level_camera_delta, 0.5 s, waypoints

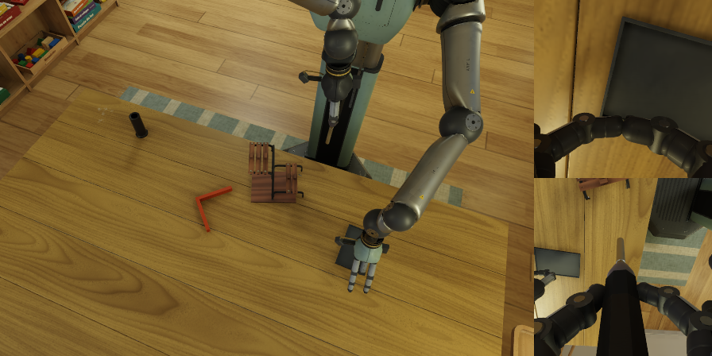R 186 764 695, 10 100 1, 17 -2 98, 21, tips 0 -22 144, 23 77 145, 0 17 145, -23 78 145. L 293 1113 391, 1 99 -11, 25 11 96, 0, tips 0 8 128, 23 -90 139, 0 -6 129, -23 -80 144. Base. Camera 1143, 0 85 53, 100 0 0

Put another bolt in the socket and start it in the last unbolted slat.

R500499500500500500485t500519493m500471485r500501500 L500494500502561494500t500498499i500500500m500504498r500500500 B500500500
